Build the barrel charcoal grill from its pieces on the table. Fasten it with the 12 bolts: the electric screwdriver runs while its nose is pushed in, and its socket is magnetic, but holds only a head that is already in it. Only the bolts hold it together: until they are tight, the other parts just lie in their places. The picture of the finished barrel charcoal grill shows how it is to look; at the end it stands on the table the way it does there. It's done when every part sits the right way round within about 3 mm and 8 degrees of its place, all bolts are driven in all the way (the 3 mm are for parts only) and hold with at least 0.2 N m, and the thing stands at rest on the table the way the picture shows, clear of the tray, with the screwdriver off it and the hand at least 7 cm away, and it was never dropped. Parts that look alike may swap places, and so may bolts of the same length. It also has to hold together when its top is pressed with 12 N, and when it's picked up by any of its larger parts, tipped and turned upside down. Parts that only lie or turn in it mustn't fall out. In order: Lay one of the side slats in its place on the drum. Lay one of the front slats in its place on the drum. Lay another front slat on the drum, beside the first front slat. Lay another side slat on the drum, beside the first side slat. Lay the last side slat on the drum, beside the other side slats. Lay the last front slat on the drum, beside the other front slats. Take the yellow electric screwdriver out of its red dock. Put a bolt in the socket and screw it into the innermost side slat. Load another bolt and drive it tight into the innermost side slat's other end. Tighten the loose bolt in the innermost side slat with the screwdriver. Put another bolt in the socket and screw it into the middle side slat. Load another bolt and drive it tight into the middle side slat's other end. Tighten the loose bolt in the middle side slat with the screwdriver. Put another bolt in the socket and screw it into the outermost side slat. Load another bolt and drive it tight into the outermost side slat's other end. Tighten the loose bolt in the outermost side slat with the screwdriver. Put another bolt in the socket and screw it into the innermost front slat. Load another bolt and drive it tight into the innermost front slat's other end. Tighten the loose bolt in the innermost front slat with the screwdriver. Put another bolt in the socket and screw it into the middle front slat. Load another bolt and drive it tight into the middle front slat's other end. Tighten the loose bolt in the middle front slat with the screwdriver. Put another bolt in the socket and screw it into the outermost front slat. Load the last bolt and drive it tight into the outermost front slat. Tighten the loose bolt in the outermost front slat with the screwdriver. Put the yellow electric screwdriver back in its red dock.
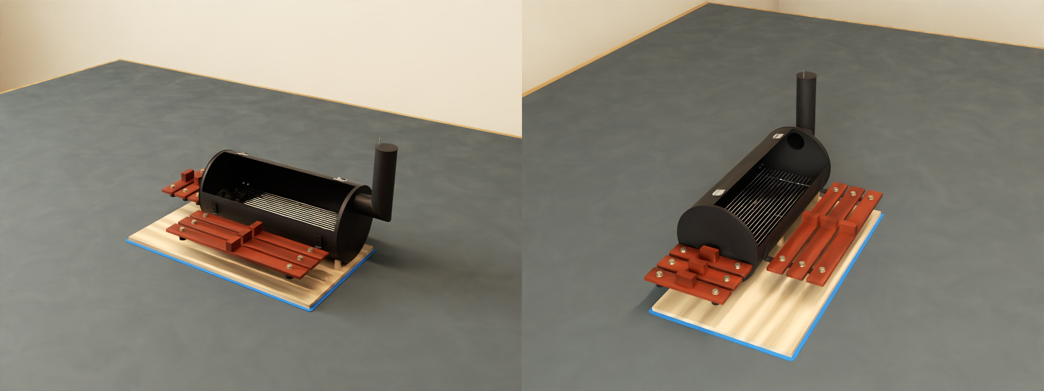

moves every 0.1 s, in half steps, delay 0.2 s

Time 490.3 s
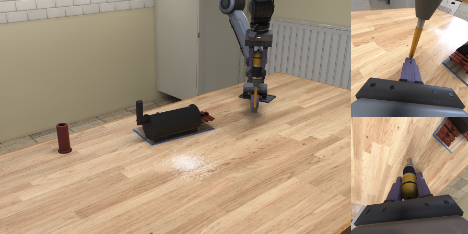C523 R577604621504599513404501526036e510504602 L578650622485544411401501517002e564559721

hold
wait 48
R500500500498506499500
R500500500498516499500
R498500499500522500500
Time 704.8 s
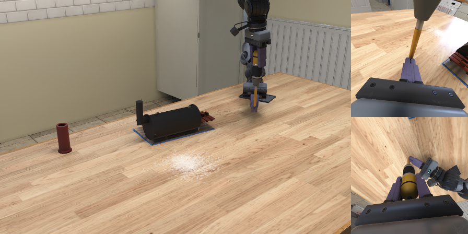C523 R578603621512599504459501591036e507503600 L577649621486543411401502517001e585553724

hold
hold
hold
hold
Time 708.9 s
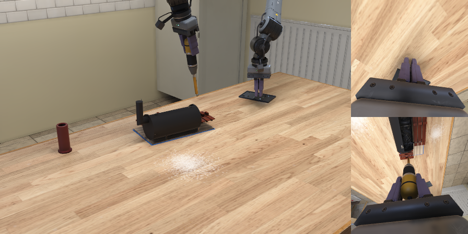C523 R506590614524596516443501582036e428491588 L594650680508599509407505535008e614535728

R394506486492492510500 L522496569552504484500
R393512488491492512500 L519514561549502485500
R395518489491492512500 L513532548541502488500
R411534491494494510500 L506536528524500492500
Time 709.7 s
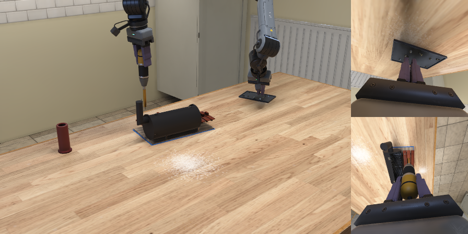C523 R470602610510599508436501577036e405487601 L599658698522584549408500540008e595542708

R500510500
R498504499
hold
hold
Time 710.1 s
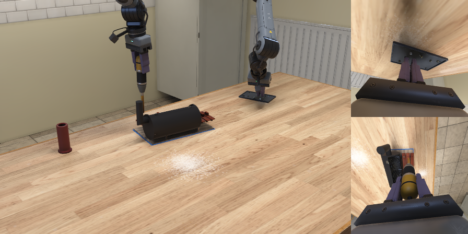C523 R470605610510599508436500577036e407489600 L599658698522584549408500540008e594543708

hold
hold
hold
hold
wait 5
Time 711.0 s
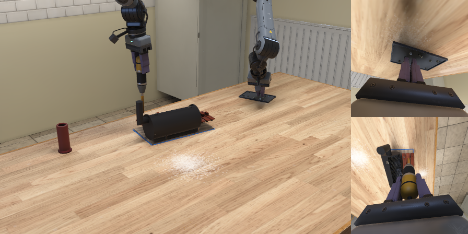C523 R470605610510599508436500577036e407489600 L599658698522584549408500540008e594543708

hold
hold
hold
hold
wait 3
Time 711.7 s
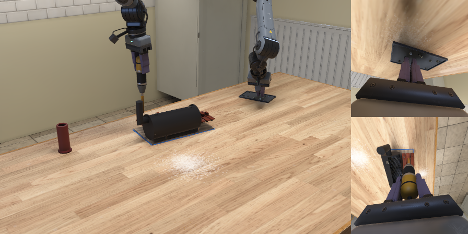C523 R470605610510599508436500577036e407489600 L599658698522584549408500540008e594543708

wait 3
R503504499
R508514501e518504488
R508518501
R503514499
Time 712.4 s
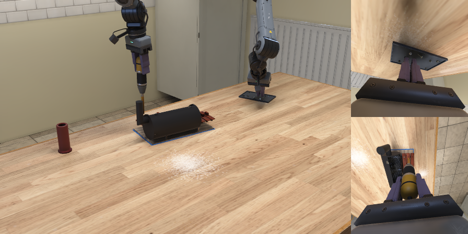C523 R471607610510599508436500577036e408489599 L599658698522584549408500540008e594543708

R498510499
R500506500
R500504500
R500502500
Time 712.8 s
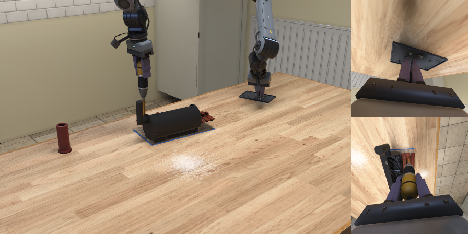C523 R471610610510599508436500577036e410490598 L599658698522584549408500540008e594542708

hold
hold
hold
hold
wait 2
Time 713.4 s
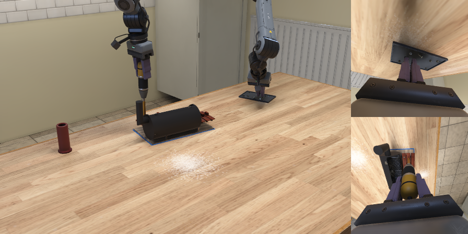C523 R471610610510599508436500577036e410491598 L599658698522584549408500540008e594542708

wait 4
R499500497
hold
R500500500
hold
hold
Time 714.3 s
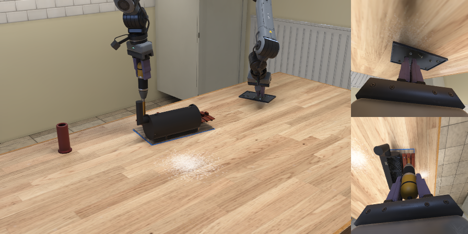C523 R471611610510599508436500577036e411491597 L599658698522584549408500540008e594542708

hold
hold
hold
hold
hold
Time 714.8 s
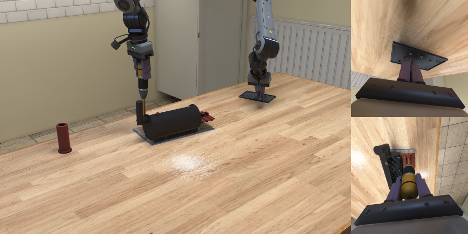C523 R471611610510599508436500577036e411491597 L599658698522584549408500540008e594542708

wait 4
R500496500
R500494500
R499492497
R497494497
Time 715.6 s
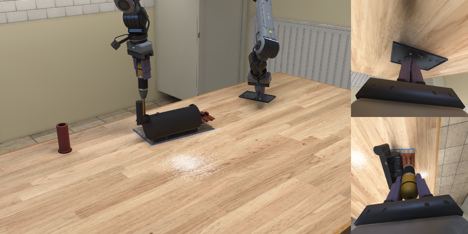C523 R471610610510599508436500577036e410491598 L599658698522584549408500540008e594542708

R497498497
R496500499
hold
R498500499
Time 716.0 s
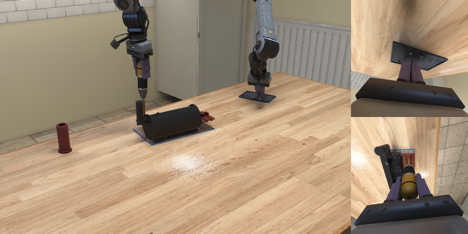C523 R471610609510599508436500577036e410490598 L599658698522584549408500540008e594542708

hold
R498502499
R498502499
R500502500
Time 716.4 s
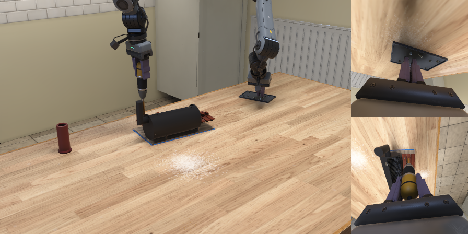C523 R470611609510599508436500577036e410490598 L599658698522584549408500540008e594542708

hold
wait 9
R500500500
R500502500
R500502500
